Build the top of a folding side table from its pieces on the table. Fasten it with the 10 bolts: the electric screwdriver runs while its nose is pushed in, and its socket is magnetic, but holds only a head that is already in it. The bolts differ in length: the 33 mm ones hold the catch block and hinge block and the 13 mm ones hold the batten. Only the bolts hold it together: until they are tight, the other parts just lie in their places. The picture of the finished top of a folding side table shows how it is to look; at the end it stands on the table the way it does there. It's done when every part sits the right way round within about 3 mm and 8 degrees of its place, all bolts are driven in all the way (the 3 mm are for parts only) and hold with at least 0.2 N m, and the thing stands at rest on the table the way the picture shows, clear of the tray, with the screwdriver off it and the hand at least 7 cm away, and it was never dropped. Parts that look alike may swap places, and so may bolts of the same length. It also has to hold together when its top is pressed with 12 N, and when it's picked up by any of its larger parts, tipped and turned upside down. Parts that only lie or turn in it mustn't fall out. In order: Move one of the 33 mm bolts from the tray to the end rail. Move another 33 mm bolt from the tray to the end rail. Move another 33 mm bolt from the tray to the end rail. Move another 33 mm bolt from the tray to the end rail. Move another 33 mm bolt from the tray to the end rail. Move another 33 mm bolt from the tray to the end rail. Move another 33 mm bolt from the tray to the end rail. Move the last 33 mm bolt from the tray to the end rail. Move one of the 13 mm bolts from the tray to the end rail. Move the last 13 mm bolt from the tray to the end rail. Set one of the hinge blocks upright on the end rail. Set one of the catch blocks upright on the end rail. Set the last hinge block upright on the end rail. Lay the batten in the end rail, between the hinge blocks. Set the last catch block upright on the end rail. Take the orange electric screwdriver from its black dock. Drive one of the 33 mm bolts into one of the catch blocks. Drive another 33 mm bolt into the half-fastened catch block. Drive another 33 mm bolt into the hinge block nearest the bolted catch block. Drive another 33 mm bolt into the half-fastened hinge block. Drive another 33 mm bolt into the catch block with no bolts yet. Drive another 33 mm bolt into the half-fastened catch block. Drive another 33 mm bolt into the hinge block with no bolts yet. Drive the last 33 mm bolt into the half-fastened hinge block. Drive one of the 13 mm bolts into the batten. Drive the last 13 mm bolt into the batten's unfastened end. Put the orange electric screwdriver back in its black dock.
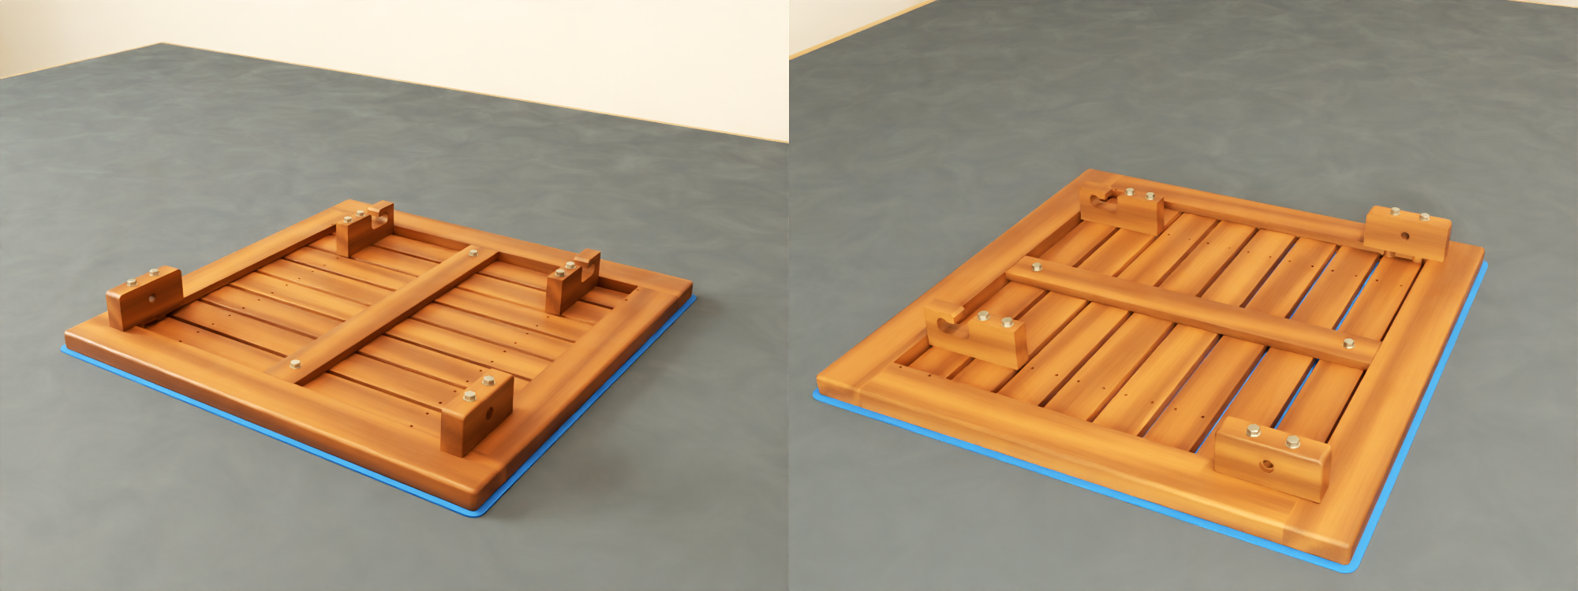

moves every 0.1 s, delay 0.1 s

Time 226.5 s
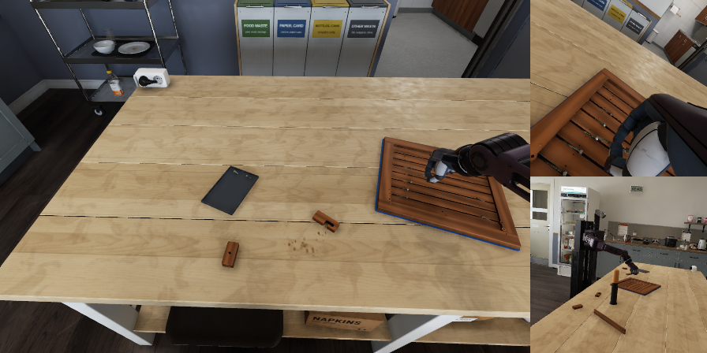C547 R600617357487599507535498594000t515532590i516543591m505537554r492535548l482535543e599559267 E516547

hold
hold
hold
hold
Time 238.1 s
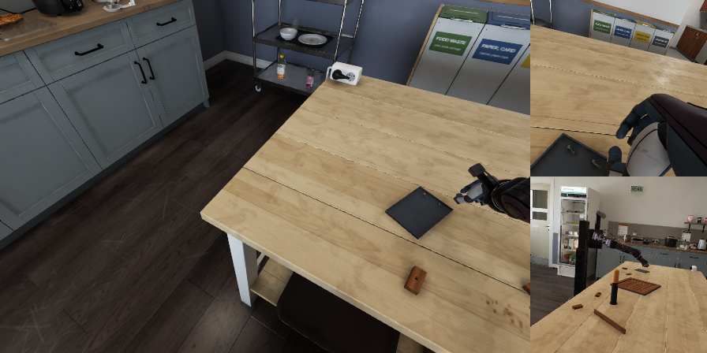C547 R615620344476590536580498559004t514527590i515552592m505537562r492534555l482532550e609563249 E516547

R495524503500504500500
R495521503500504500500
R497515502
R497510500
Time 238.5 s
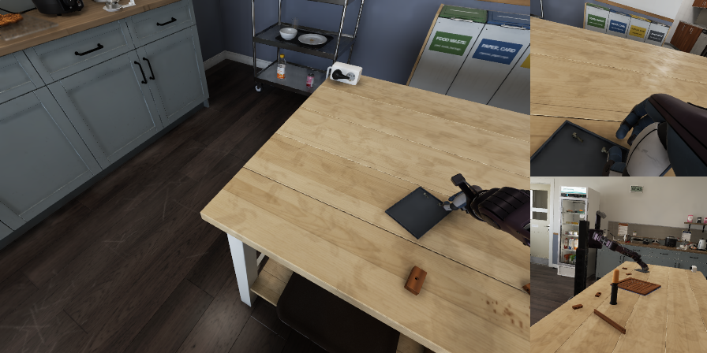C547 R613630346477590538584498554004t514527590i515552592m505537562r492534555l482532550e606569253 E516547

R498507499
R497505498
R496503498
R495502498
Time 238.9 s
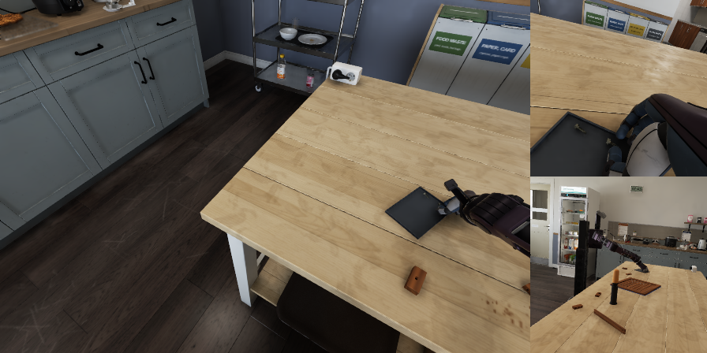C547 R613633346478590538584498554004t514527590i515552592m505537562r492534555l482532550e606571253 E516547

R496502498
R497501498
R498501498
hold
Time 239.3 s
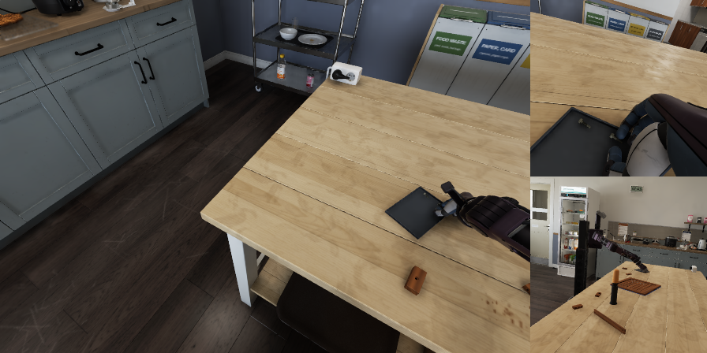C547 R611634345478590538584498554004t514527590i515552592m505537562r492534555l482532550e606571252 E516547

Ri499500500
Rt500503500i499498500
Rt500506500i500495500
Rt500505500
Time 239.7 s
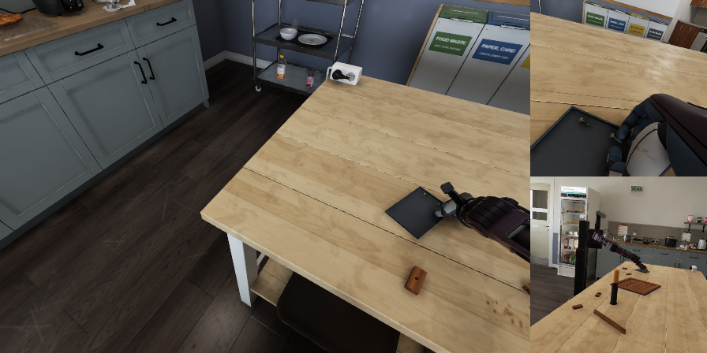C547 R611634345478590538584498554004t514528590i515551591m505537562r492534555l482532550e606571252 E516547

Ri500495500
Rt500503500i500495500
Ri501495500
Rt500503500
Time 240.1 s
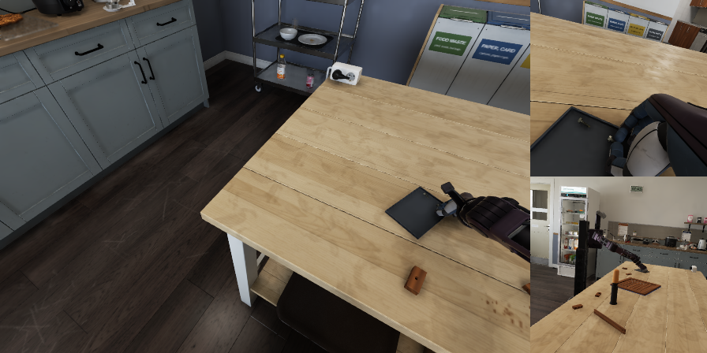C547 R611634345478590538584498554000t514533590i516546592m505537562r492534555l482532550e606571252 E516547

R499501500t500500499i500499499
Rt501502498i501497497m500500499r500500499l500501499
Rt501503498i501496497m500500497r500500497l501500498
Rl501500498
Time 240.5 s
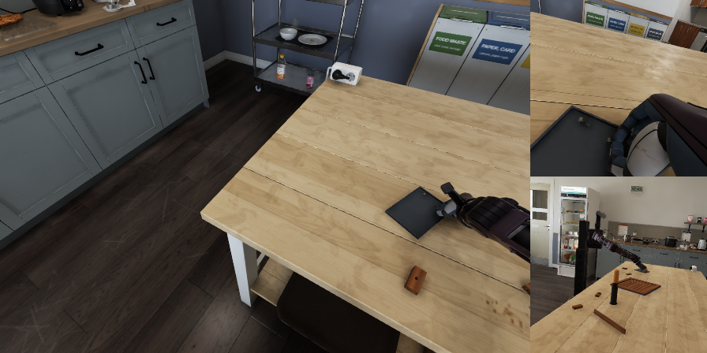C547 R611634345478590538584498554000t514533590i516544592m505537562r492534555l482533550e606571252 E516547

Rm500500497l501500498
Rm500500497r499500498l500500498
Rr499500498l500500498
Rm500500497r500500498l500500498
Rr500500498
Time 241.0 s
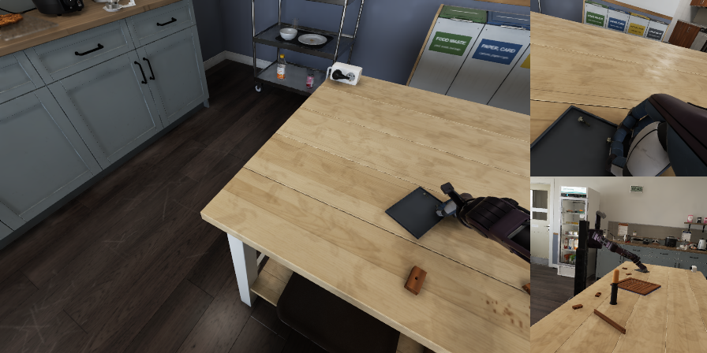C547 R611634345478590538584498554000t515533590i517544591m506537556r492534551l482533546e606571252 E516547

Rr500501498l500501499
R499498500m500501499l500501499
R499495500
R499493500r500501499l500501499
R499491500
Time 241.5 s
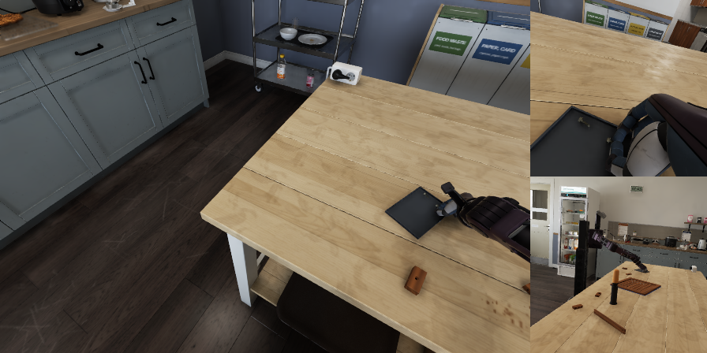C547 R611634345478590538584498554000t515533590i517544591m505538554r492535549l482534545e606571252 E516547

R499487499
R500481499e504488497
R501473499500500499500
R504468497499499499500
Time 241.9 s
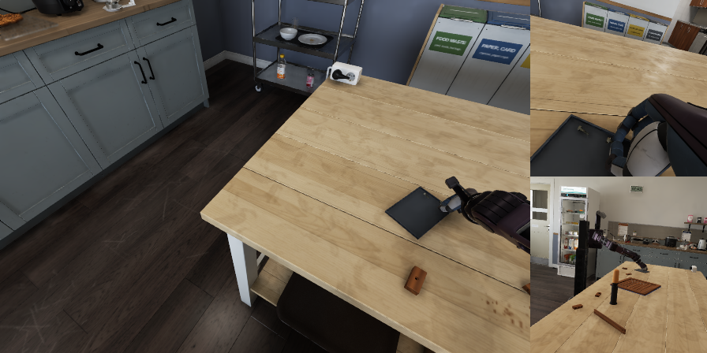C547 R612627345478590538584498554000t515533590i517544591m505538554r492536548l482535544e608567251 E516547

R514470490497495497500
R526475483495491495500
R534483478493489494500
R537490476492488493500
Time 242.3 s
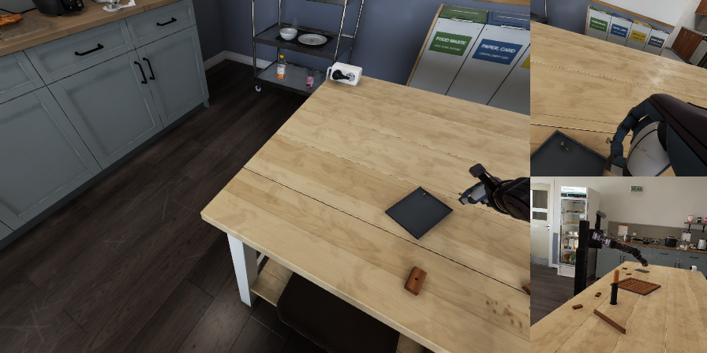C547 R618617341480592533580497560000t515533590i517544591m505538554r492536548l482535544e611562246 E516547

R538497475492487492500
R537501476493487492500
R533503479494489493500
R528504481494491494500
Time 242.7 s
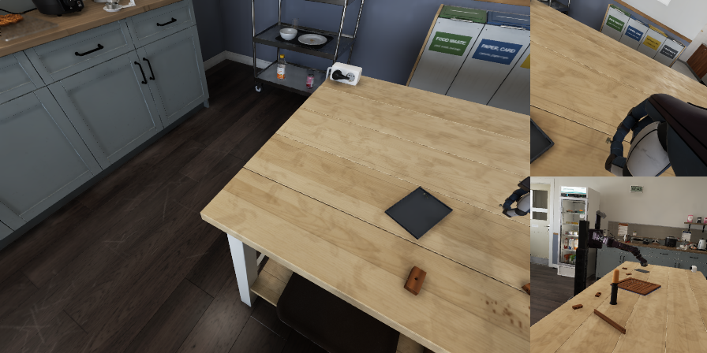C547 R634615330485597519568497573000t515533590i517544591m505538554r492536548l482535544e613559240 E516547

R521504486495493495500
R515503490496495497500
R508502495498497498500
R501500498
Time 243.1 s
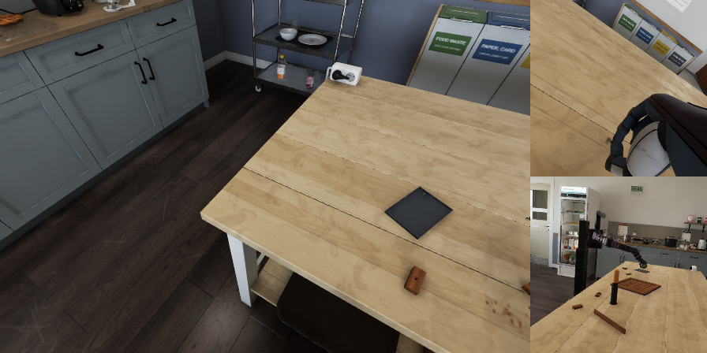C547 R645617323489599510559498581000t515533590i517544591m505538554r492536548l482535544e613559239 E516547

Rt501504498
hold
hold
hold
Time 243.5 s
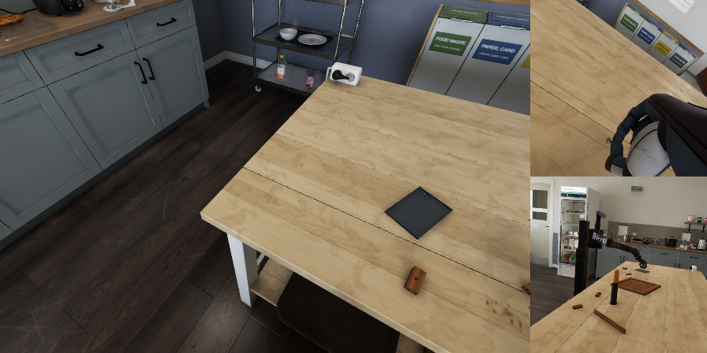C547 R645617323490599510558498581000t515533590i517544591m505538554r492536548l482535544e613559239 E516547

hold
hold
hold
hold
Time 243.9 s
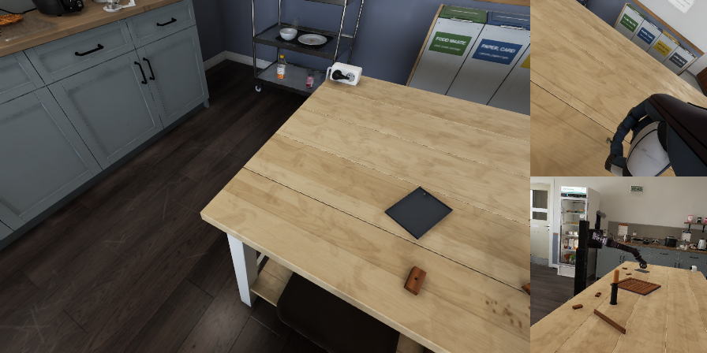C547 R645617323490599510558498581000t515533590i517544591m505538554r492536548l482535544e613559239 E516547

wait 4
B500495498
B501487494
B502477489
R502501499 B503469484
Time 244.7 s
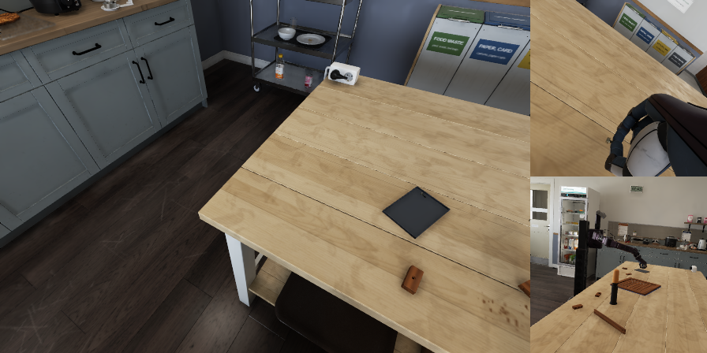C547 R646617323490599509559498581000t515533590i517544591m505538554r492536548l482535544e614559238 E516547

Re500496501 B503461480
B503454477
B504449475
B504445474
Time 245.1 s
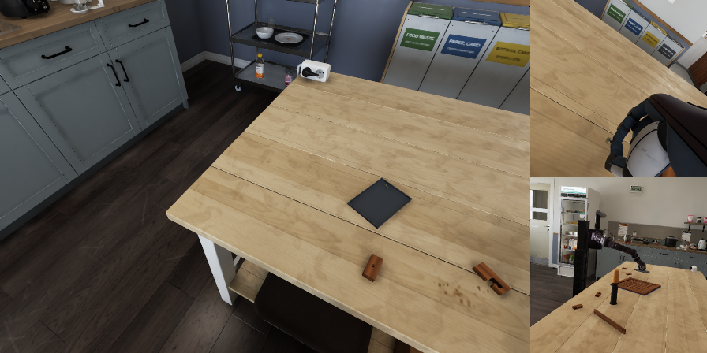C547 R646617323490599510559498581000t515533590i517544591m505538554r492536548l482535544e613558239 E516547

B504442472
B504442472
B504443472
B504444473
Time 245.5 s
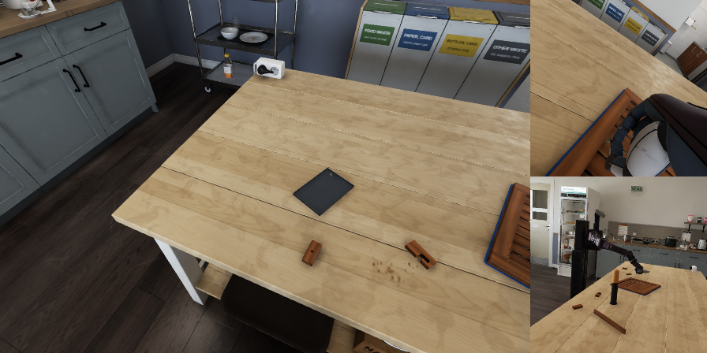C547 R645618323490599510558498581000t515533590i517544591m505538554r492536548l482535544e613558239 E516547

B504449474
B503454477
B503461481
B502469485
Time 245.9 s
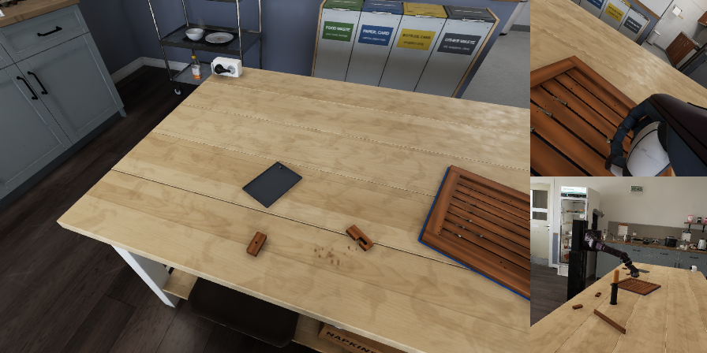C547 R645618323490599510558498581000t515533590i517544591m505538554r492536548l482535544e612558239 E516547

B502478489
B501486493
hold
hold
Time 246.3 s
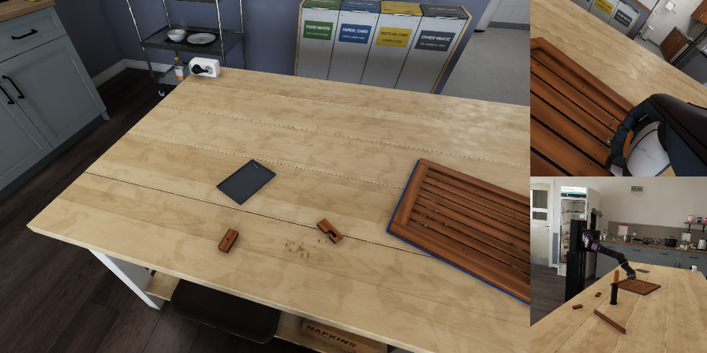C547 R645618323490599510558498581000t515533590i517544591m505538554r492536548l482535544e612558239 E516547

hold
hold
hold
hold
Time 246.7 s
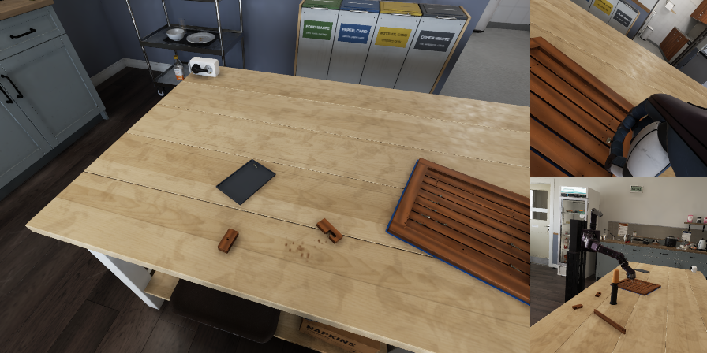C547 R645617323490599510558498581000t515533590i517544591m505538554r492536548l482535544e613558239 E516547

hold
hold
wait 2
Ri500497499
hold
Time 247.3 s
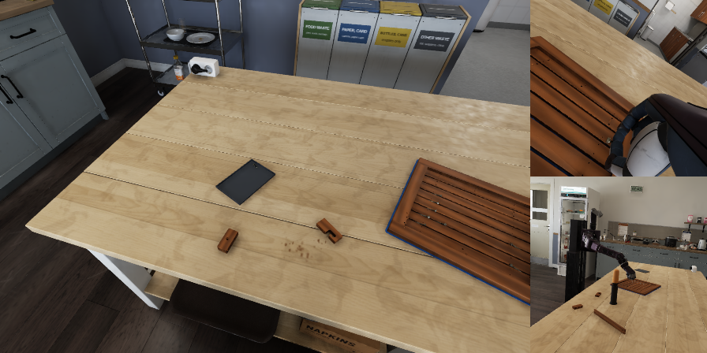C547 R645618323490599510558498581000t515533590i517544591m505538554r492536548l482535544e613558239 E516547

hold
Ri500497498
hold
hold
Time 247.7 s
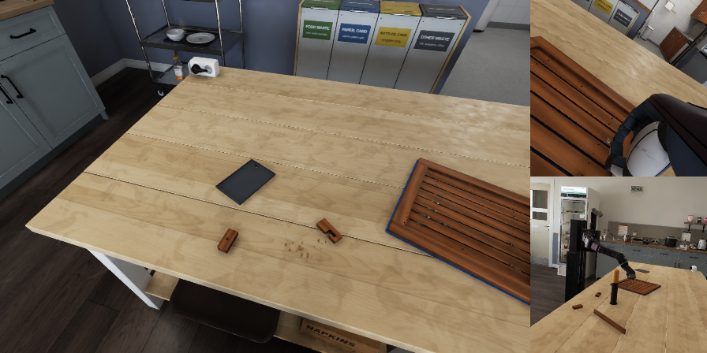C547 R645618323490599510558498581000t515533590i516544592m506538554r492536548l482535544e613558239 E516547

R499505500
R500514500
R500521501
R500523501
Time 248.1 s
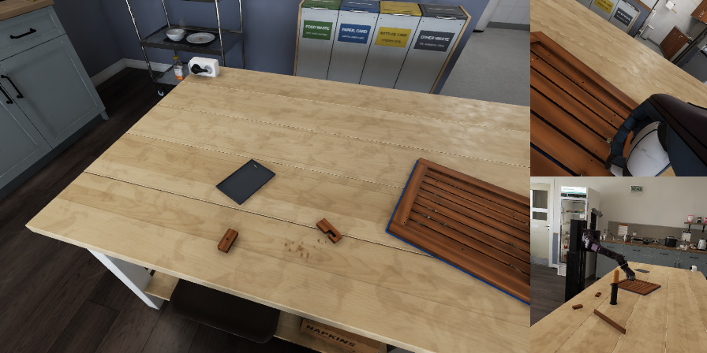C547 R645622323490599510558498581000t515533590i516544592m506538554r492536548l482535544e613559240 E516547

R500521500
R499516500
R499511499
R499507500
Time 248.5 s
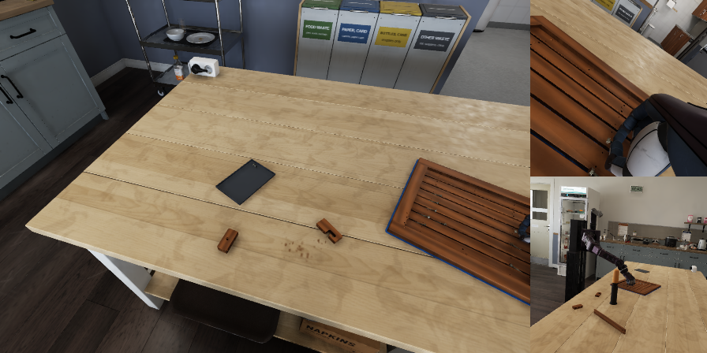C547 R646630323490599509558498581000t515533590i516544592m506538554r492536548l482535544e611564243 E516547

R500505500
R499504500
R499502499
R499501499
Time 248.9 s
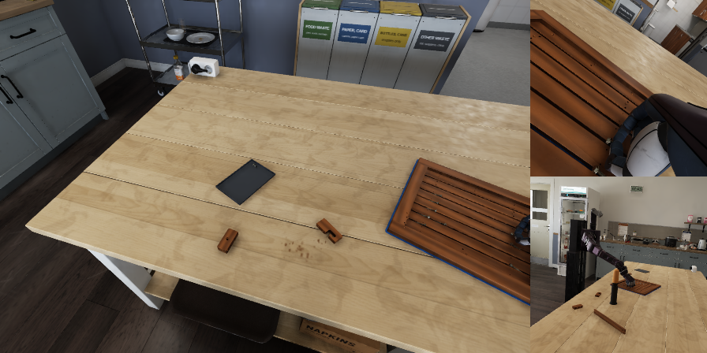C547 R646633324490599510558498581000t515533590i516544592m506538554r492536548l482535544e611565244 E516547

R499501499t500502499i500498499
Rt500499500i500501500
R499500499t500497500i500503500
R500500500
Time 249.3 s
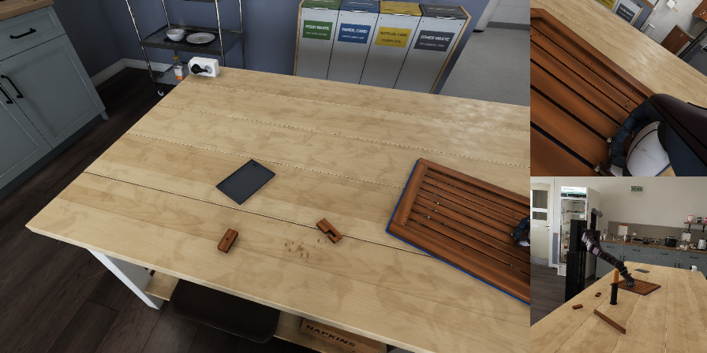C547 R646633323490599510558498581000t515533590i516544591m506538554r492536548l482535544e611566244 E516547

R501499500t500499500i500503500m500500502r500500501l500500501
R501499501m500499505r500498503l500498502
R500499501m500500505r500498503l501498503
Rm500500505r500498503l501499503
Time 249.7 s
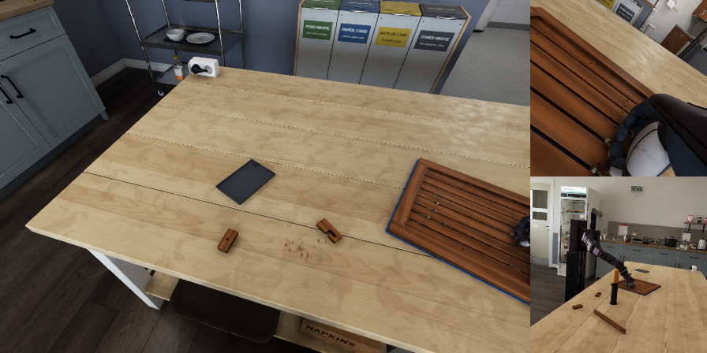C547 R647633324490599509558498581000t515531590i516548591m506537558r492534550l482533545e610566244 E516547

R497499497t499499500m500500503r500499503l501499502
R494499494m500499502r500500502
R494499493r500500502l500500502
Rm500500501l500500501
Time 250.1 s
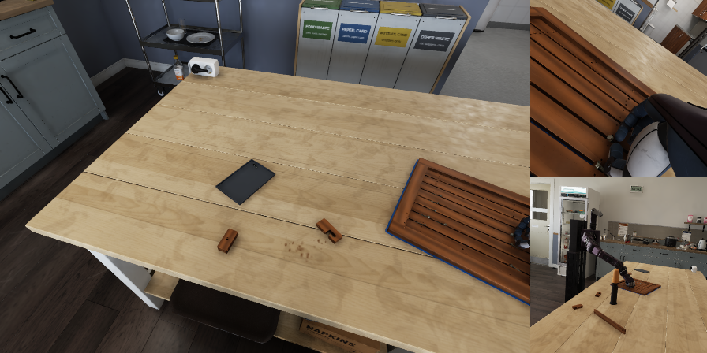C547 R646633322490599510558498581000t514530590i516548591m506537562r492533553l483532548e611566243 E516547

R498499499l500500501
Rr500501501l500500501
hold
Rl500501501
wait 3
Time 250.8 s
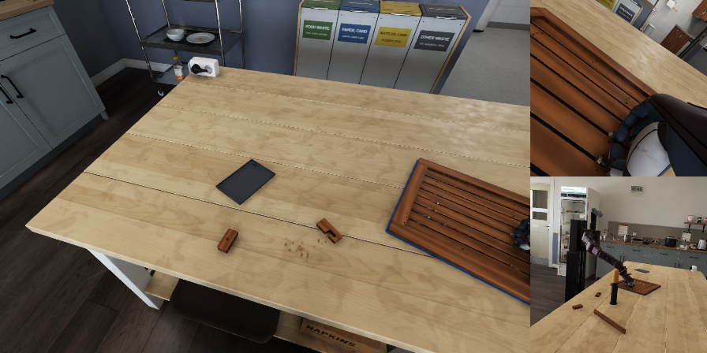C547 R645633322490599510558498581000t514530590i516548591m506537562r492534555l482533550e611565242 E516547

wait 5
R499498500t500497500i499503500
R500496501
R500492502i499503500
R499488501
R499482500
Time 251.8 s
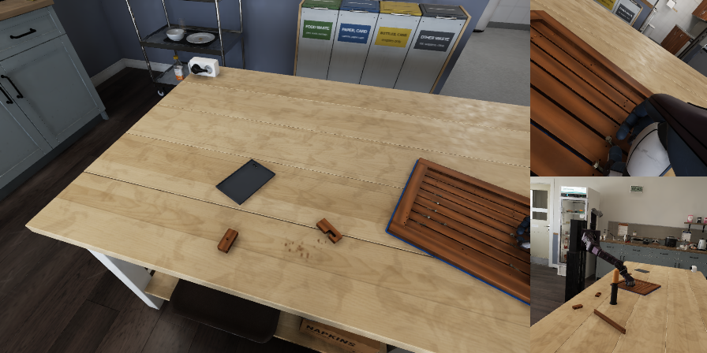C547 R646631323490599510558498581004t514528590i515551591m506537562r492534555l482533550e611565242 E516547

R499476500
R494472504501501501500
R483472513503504503500e502486500
R474477520504508504500
